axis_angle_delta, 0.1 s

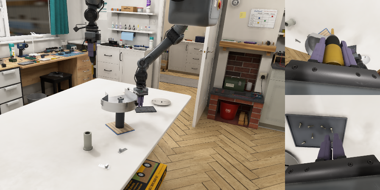R 369 -269 44, 0 0 -100, 62 78 0, 9. L 547 37 418, 0 -1 -100, 27 -96 1, 36. Base. Camera -260 1127 652, 38 -86 -33, -91 -42 6

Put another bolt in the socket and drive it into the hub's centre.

right position: 0.0 0.0 0.0; gripper: 1.0
left position: 0.0 0.0 0.1; rotation: -0.97 0.00 0.25 0.1; gripper: 2.7
base: 0.0 0.0 0.0
